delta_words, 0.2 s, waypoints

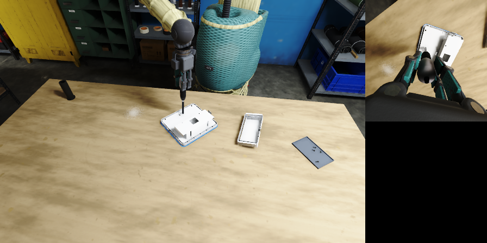R -1 540 738, 0 100 -2, 60 -1 -80, 32. Base. Camera 750, 0 73 68, 100 1 0

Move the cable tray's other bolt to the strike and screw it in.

R down 3 tipaway 0 close 32 B500500500
